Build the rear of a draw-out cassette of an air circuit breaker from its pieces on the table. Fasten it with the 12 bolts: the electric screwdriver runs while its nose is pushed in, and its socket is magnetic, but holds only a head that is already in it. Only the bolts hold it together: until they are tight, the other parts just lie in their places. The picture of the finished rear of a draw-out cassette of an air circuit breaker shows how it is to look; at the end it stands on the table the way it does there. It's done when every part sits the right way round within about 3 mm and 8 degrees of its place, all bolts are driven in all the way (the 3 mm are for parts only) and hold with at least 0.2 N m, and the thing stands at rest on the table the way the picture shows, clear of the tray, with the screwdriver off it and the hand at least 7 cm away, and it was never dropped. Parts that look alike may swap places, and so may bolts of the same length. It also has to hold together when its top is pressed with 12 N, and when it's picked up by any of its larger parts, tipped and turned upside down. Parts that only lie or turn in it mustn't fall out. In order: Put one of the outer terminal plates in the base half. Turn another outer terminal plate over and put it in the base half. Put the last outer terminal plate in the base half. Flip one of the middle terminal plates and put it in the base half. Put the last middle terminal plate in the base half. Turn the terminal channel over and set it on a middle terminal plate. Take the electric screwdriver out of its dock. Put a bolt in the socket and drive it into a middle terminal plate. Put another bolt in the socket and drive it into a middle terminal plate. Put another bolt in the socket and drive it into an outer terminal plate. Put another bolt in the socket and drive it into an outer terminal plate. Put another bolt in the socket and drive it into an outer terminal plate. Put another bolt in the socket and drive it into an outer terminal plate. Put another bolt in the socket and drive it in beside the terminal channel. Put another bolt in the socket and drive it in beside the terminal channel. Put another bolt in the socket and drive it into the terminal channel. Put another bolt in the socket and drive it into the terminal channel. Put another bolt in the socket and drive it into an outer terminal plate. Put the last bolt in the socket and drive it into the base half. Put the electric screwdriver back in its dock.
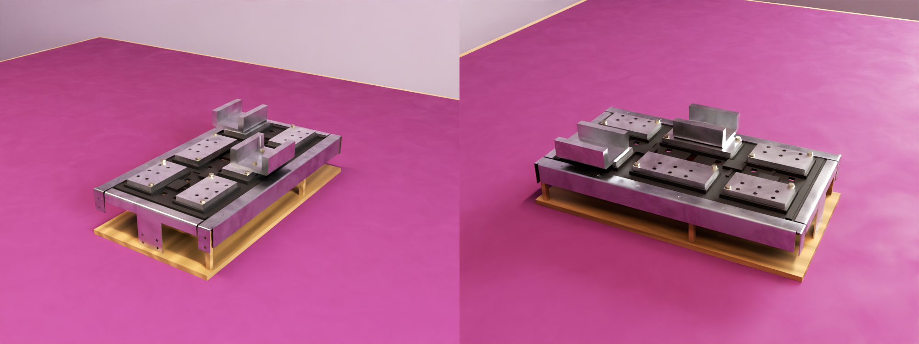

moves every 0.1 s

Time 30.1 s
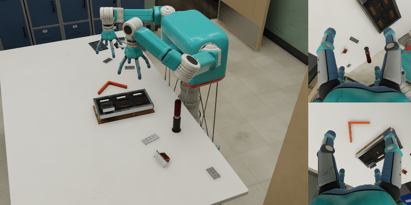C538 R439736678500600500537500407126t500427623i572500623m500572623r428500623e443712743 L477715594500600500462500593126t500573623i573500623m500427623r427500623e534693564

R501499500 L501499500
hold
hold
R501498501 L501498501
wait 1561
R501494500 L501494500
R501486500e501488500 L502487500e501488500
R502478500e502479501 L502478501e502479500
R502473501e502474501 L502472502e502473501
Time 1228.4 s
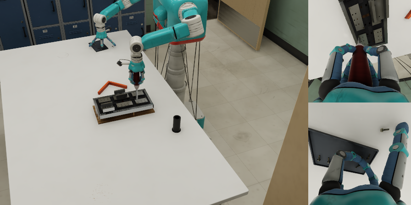C538 R406804815500600500507500400000t500496611i591500613m500504611r408500612e448741873 L478754628499600501428499570026t500521622i520500622m500481622r481500622e548681640

Rt500505496i499500501m500492494r500500499 Lt502471481i460507467m510531479r530508479
Rt500506496i500500499r502500501 Lt502471481i460507467m510531479r530508479
Rm500490493r504500503 Lt502471481i460507467m510531479r530508479
Rt500505496m500492494 Lt502471481i460507467m510531479r530508479
Rt500503497i503500498m500494496r501500501 Lt502471481i460507467m510531479r530508479
Rt500504497 Lt502471481i460507467m510531479r530508479
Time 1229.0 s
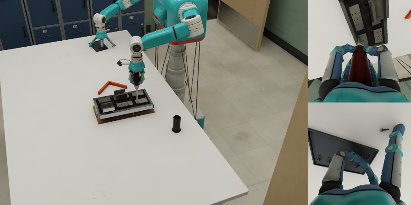C538 R406804815500600500507500400000t500496611i588500615m500504611r411500615e448741873 L478754628499600501428499570026t500521622i520500622m500481622r481500622e548681640

Ri505500496r499500499 Lt502471481i460507467m510531479r530508479
Rr498500499 Lt502471481i460507467m510531479r530508479
Lt502471481i460507467m510531479r530508479
Lt502471481i460507467m510531479r530508479
R501497500r499500499 Lt502471482i460507468m510531479r530508479
R501493500r498500499 Lt502471482i460507468m510531479r530508479
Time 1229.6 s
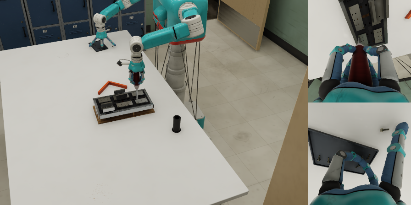C538 R407804815500600500507500400000t500496611i591500613m500504611r409500613e448741873 L478754628499600501428499570027t500521622i520500622m500481622r481500622e548681640

R501490500 Lt502471481i460507467m510531479r530508479
R501490501i501500499r499500499 Lt502471481i460507468m510531479r530508479
R501492501r501500500 Lt502471481i460507468m510531479r530508479
R500495500i499500500r503500502 Lt502471481i460507468m510531479r530508479
R500497500r505500503 Lt502471481i460507468m510531479r530508479
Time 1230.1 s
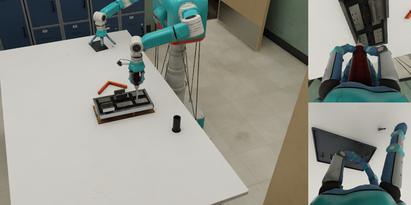C538 R407801815500600500507500400000t500496611i589500614m500504611r410500613e448740874 L478754628499600501428499570027t500521622i520500622m500481622r481500622e548681640

Ri499500500r505500504 Lt502471481i460507468m510531479r530508479
Rr505500504 Lt502471481i460507468m510531479r530508479
Ri501500499r505500503 Lt502471481i460507468m510531479r530508479
Rm500495496r503500502 Lt502471481i460507468m510531479r530508479
Rt500503498 Lt502471481i460507468m510531479r530508479
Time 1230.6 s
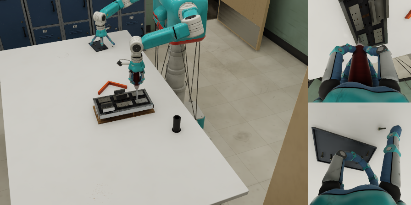C538 R407801815500600500507500400000t500496611i584500618m500504611r417500618e448740874 L478754628499600501428499570027t500521622i520500622m500481622r481500622e548681640

Ri504500497r502500501 Lt502471481i460507468m510531479r530508479
Rm500495497r501500500 Lt502471481i460507468m510531479r530508479
Lt502471481i460507468m510531479r530508479
Ri505500497 Lt502471481i460507468m510531479r530508479
Lt502471481i460507468m510531479r530508479
Rr499500500 Lt502471481i460507468m510531479r530508479
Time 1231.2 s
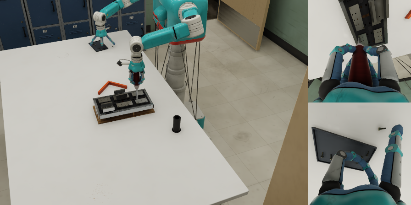C538 R407801815500600500507500400000t500496611i587500616m500504612r417500618e448740874 L478754628499600501428499570027t500521622i520500622m500481622r481500622e548681640

Lt502471481i460507468m510531479r530508479
Rr499500500 Lt502471481i460507468m510531479r530508479
R501497500500499500500 L501495500t502471481i460507468m510531479r530508479
R502496499499497501500 L501492500t502471481i460507468m510531479r530508479
R503495497498493501500r499500499 L501487503t502471481i460507468m510531479r530508479
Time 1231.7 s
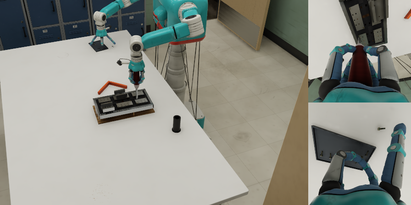C538 R407800814500600499510499401000t500496611i589500615m500504612r416500618e448740874 L478752628499600501428499570027t500521622i520500622m500481622r481500622e548681640

R505494496497490501500 L500483507501500500500t502471481i460507468m510531479r530508479
R506491494497487501500 L499483515504500501500t502471481i460507468m510531479r530508479
R506490492496484501500 L496485524506501502500t502471481i460507468m510531479r530508479
R507488491496482501500 L494489534508502502500t502471481i460507468m510531479r530508479
R507488492496482501500r501500500 L493494543510502503500t502471481i460507468m510531479r530508479
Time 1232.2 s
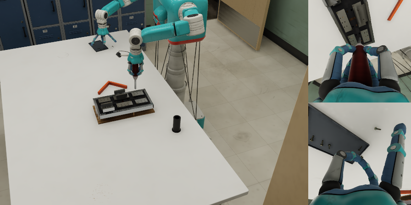C538 R410796810499600493538493408000t500496611i589500615m500504612r415500617e448738876 L475746641496599511430490570027t500521622i520500622m500481622r481500622e549679640

R507489492496482502500 L492497547511502503500t502471481i460507468m510531479r530508479
R506489492495482502500 L491498548512503503500t502471481i460507468m510531479r530508479
R506489492495482501500 L491497548512503504500t502471481i460507468m510531479r530508479e493499500
R506490492496483502500e500500502 L492497548511502504500t502471481i460507468m510531479r530508479
R507491492496483503500 L493497548511502504500t502471481i460507468m510531479r530508479
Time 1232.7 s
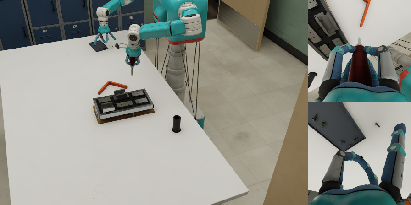C538 R413791805499599484567489426000t500496611i589500615m500504612r416500617e447737878 L471746668491594532434470569026t500521622i520500622m500481622r481500622e546680640

R507492492496483503500 L492497548511502504500t502471481i460507468m510531479r530508479e489501500
R506490492496483504500 L491497547511502504500t502471481i460507468m510531479r530508479
R507491492496482504500 L492498547512502504500t502471481i460507468m510531479r530508479
R507492492495482504500 L491499547512502504500t502471481i460507468m510531479r530508479
R506491492495483504500 L490498546511502504500t502471481i460507468m510531479r530508479
